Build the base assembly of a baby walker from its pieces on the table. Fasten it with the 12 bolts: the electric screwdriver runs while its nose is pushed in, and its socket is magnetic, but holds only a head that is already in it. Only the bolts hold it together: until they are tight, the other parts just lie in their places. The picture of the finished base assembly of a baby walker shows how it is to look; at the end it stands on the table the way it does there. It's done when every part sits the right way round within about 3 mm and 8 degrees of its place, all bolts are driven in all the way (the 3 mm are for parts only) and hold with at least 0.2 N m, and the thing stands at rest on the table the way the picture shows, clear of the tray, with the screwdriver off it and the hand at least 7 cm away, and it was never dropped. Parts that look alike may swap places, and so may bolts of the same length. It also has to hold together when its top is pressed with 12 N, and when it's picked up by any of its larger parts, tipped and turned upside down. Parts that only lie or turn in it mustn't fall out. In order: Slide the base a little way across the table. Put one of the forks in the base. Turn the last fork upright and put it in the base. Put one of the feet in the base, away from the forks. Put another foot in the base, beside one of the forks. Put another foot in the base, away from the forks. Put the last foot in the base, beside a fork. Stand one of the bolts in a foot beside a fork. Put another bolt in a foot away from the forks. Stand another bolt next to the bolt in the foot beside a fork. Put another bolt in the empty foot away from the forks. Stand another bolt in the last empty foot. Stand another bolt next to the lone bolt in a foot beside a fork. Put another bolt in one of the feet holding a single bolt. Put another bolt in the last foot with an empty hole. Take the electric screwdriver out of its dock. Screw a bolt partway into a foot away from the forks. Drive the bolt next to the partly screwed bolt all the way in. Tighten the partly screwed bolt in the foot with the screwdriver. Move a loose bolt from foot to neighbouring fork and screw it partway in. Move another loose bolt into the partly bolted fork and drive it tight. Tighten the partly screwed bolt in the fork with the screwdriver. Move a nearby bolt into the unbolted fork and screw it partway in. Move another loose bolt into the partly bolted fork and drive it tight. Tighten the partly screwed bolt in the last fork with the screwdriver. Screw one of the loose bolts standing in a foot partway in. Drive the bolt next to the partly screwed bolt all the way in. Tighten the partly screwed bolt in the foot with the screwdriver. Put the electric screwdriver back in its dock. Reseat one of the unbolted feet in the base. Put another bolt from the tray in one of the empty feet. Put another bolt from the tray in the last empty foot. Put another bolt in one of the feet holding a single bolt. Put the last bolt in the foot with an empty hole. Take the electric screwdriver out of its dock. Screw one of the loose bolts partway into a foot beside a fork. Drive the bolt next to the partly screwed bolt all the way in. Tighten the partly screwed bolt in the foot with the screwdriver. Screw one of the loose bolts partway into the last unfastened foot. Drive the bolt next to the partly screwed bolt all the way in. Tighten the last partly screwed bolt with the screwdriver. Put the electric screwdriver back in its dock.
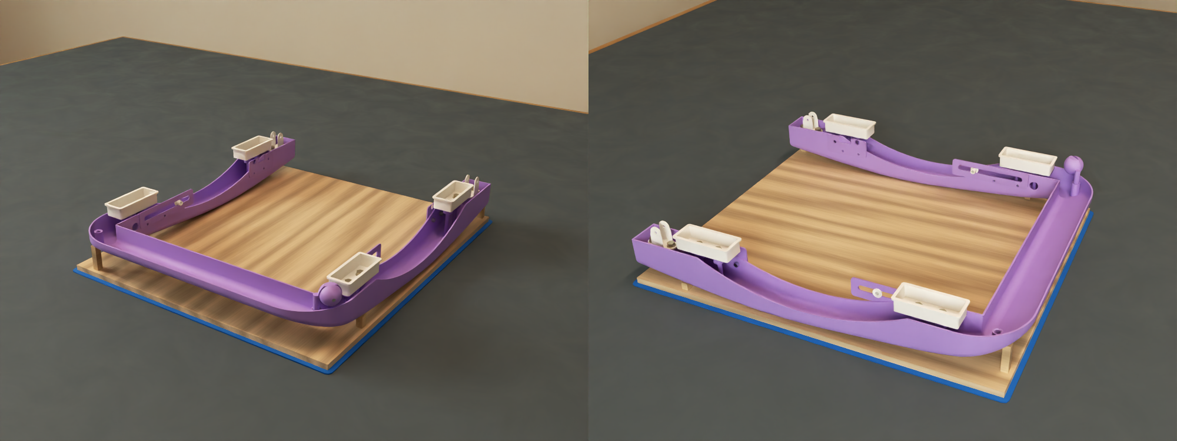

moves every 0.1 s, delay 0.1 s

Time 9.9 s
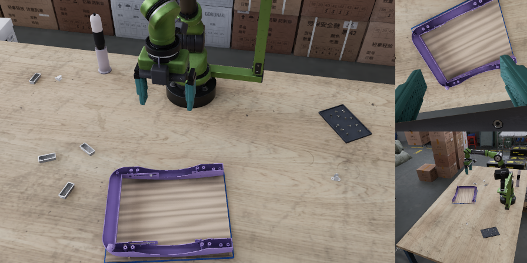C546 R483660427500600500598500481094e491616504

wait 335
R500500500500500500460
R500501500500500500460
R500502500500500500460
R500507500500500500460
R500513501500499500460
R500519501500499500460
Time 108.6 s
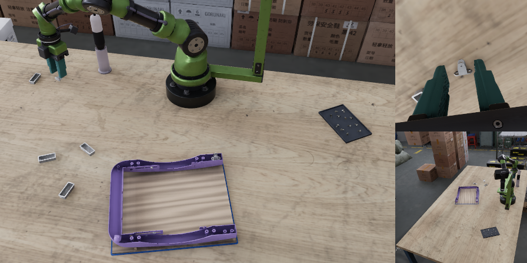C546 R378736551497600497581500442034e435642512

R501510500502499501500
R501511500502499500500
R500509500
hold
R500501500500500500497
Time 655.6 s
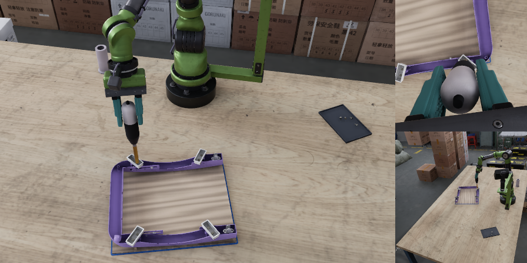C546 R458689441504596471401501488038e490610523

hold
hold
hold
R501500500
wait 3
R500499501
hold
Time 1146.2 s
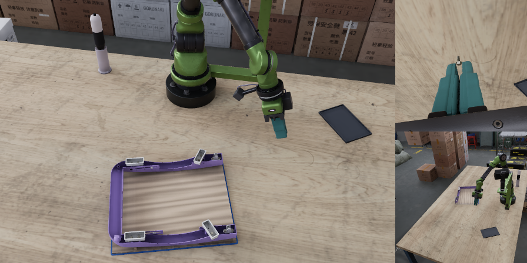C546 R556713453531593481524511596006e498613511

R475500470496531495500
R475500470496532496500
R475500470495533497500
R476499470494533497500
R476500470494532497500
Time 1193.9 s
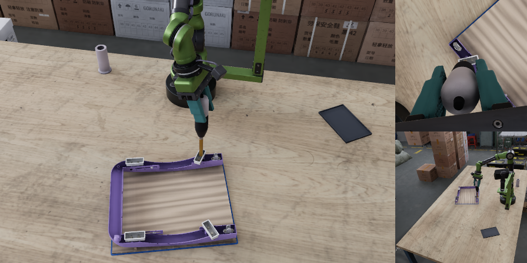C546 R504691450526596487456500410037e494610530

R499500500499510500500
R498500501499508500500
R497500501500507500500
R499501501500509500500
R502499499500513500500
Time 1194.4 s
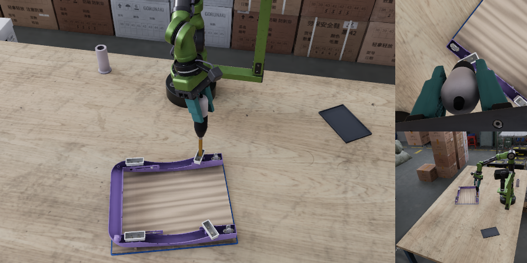C546 R504691450524596483441500419037e494610533

R502499498500512500500
R500499497500509500500
R498499497500508500500
R497499497499508500500
R498499498499510500500
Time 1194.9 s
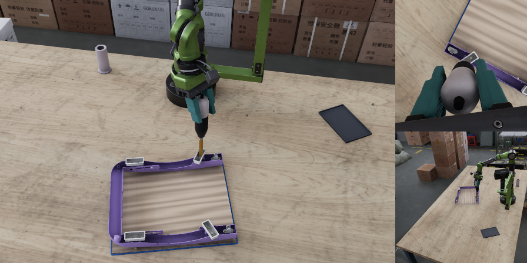C546 R504691449520596479427500432037e494610534

R500499500500512500500
R500499501500514500500
R499499500500515500500
R499499499500515500500
R499499499500515500500
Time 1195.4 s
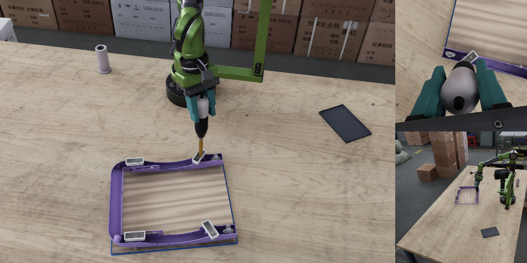C546 R503691449514596475412500452037e495610537

R499499500500515500500
R498499500500515500500
R499499500500514500500
R499499500500514500500
R499499499500515500500
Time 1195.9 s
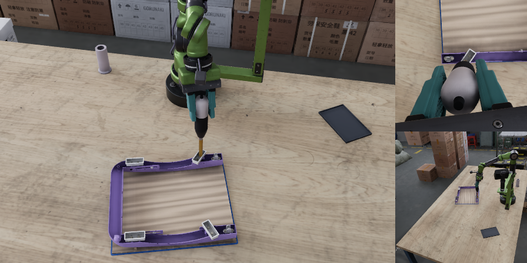C546 R503691449506596472402500478037e495610538

R498499499500514500500
R499500500500510500500
hold
hold
R500500500
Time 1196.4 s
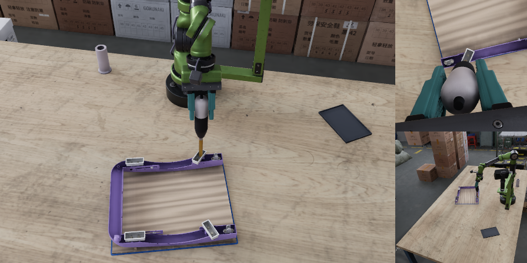C546 R502691448501596471400500495037e496610538

hold
hold
Re506500500
hold
hold
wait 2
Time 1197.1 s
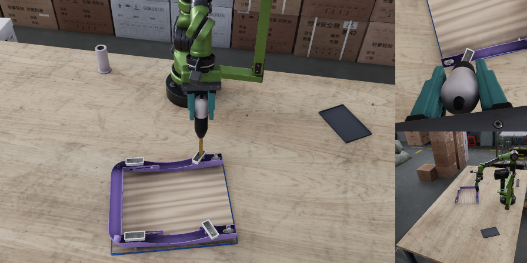C546 R502691448501596471400500495037e498610538

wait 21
R500499500
R501497499
R501495499
R501495499
R501496499
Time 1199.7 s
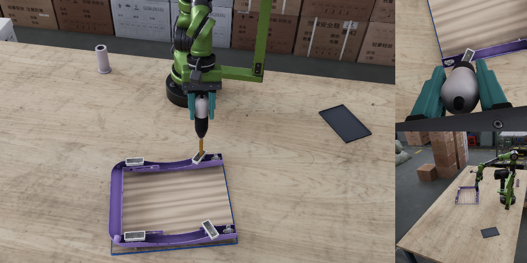C546 R502690448501596471400500495037e498610538

hold
hold
hold
hold
hold
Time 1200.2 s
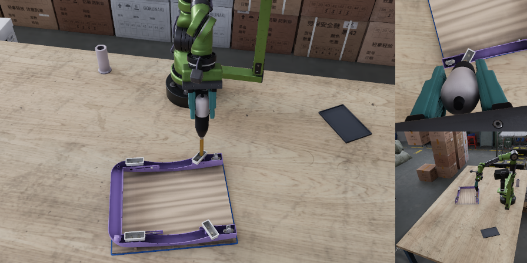C546 R502689448501596471400500495037e498610538

hold
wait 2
R501499499
hold
R501499499
R501499499
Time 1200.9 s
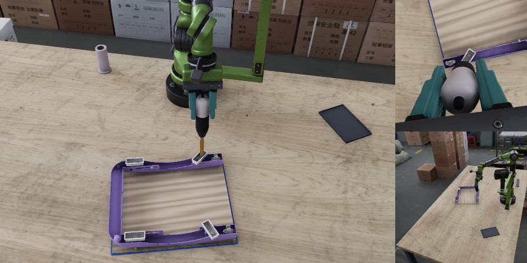C546 R503689448501596471400500495037e497610538

hold
R501498500
hold
hold
hold
R500498500
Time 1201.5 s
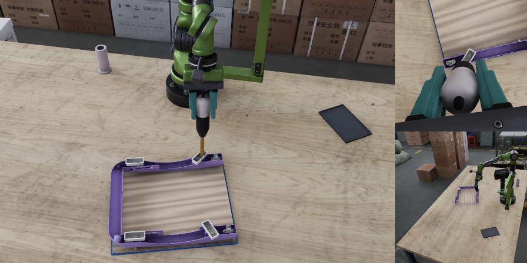C546 R503689447501596472400499495037e497610538

hold
hold
R500499500
hold
hold
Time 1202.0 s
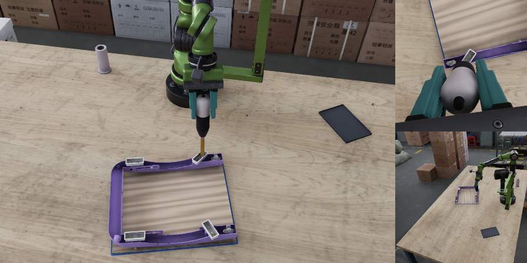C546 R503689447501596471400500495037e497610538

hold
hold
hold
R500500500
hold
hold
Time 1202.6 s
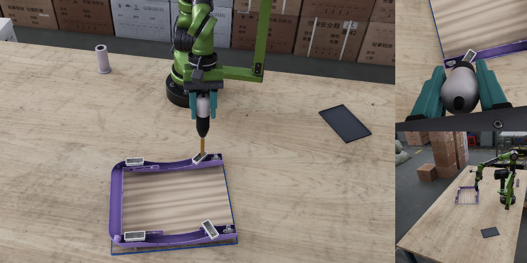C546 R503689447501596471400500495037e497610538

hold
R500500499
R501500499
R501499498
hold
R501500499
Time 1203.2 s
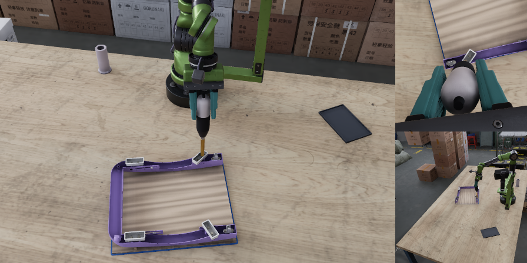C546 R503689447501596472400499495037e497610537

hold
hold
hold
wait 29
R500499500
R500495500
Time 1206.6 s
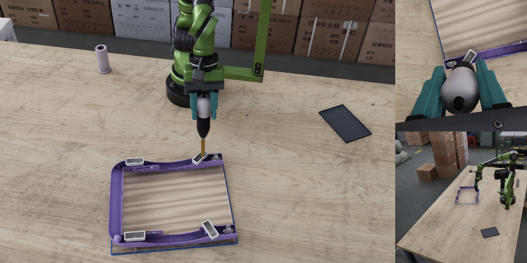C546 R503689447501596471400500495037e497610537

R500490500500499499500
R500486500500498500500
R500488500499495500500
R500493501499492500500
R500497501500488500500
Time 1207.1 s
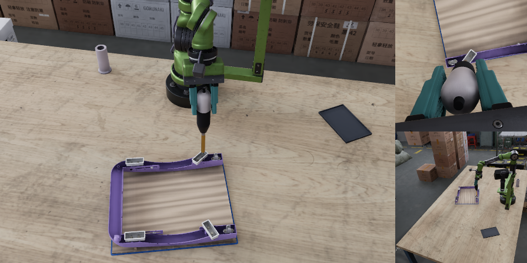C546 R503684447503596471401500490037e498610539

R501499502500485500500
R501500502500483500500
R500499503500483500500
R499499503500483500500
R499499503499484500500
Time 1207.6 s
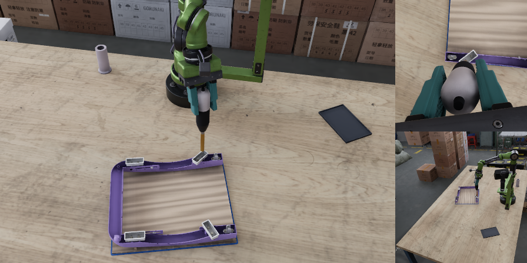C546 R504684448511596473408500461037e497610539

R500499502500487499500
R500498502500489500500
R500499501500493500500
R500499500500497500500
R500499500500499500500
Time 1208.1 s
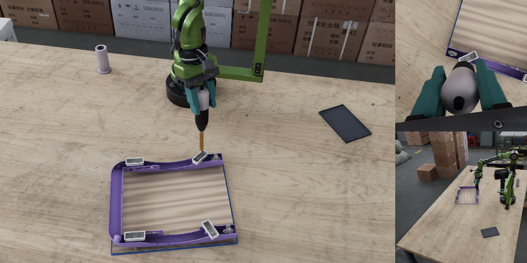C546 R504684449517595475417500444037e496610538

hold
hold
hold
hold
hold
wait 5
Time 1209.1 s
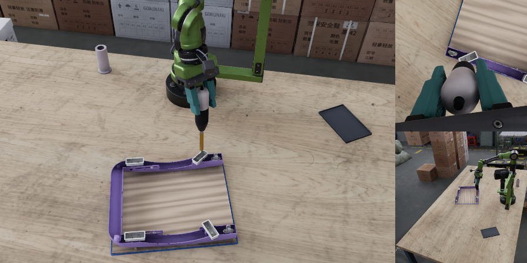C546 R504684449517595475418500443037e496610538

hold
hold
hold
hold
hold
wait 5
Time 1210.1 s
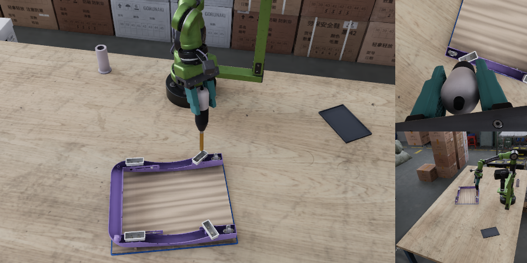C546 R504684449517595475418500443037e496610538

hold
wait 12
R500500500
R500502500
R501506500500500499500
R501508499499500499500
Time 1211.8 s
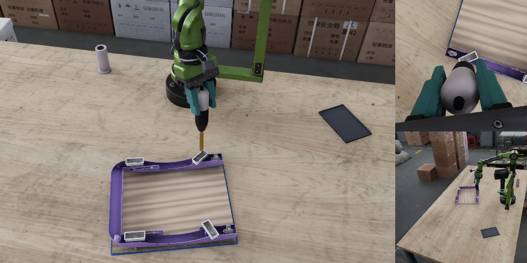C546 R504685449517595475418500443037e496610538

R500507499
R500505500
R500503501
hold
hold
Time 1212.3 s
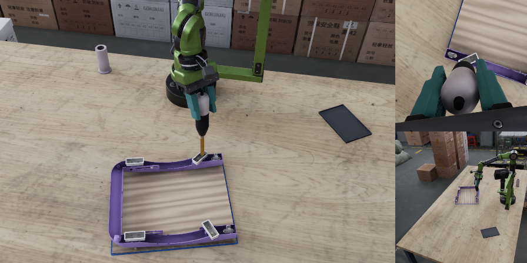C546 R504689449518595474418500443037e496610537

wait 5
R500499501499500500500
hold
hold
hold
hold
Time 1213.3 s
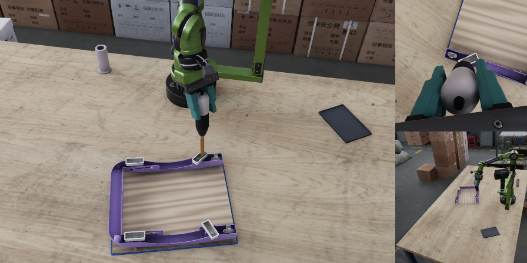C546 R504689449518595474418500443037e496610538

hold
hold
hold
hold
hold
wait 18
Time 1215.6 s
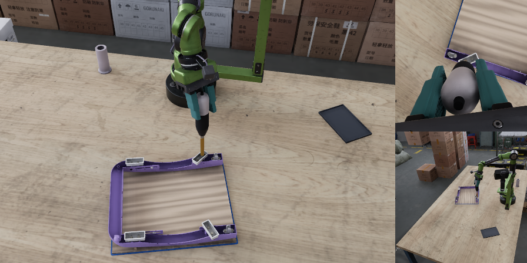C546 R504689449518595474418500443037e496610538

hold
hold
R500500500
R500501500
R500501500
R500501500
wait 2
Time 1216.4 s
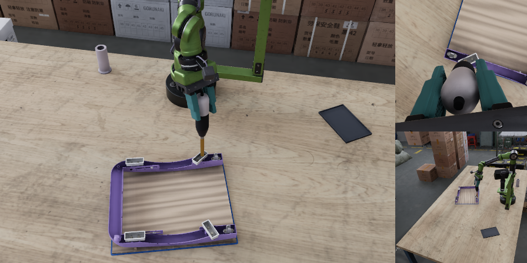C546 R504689449518595474418500443037e496610538

hold
hold
hold
hold
hold
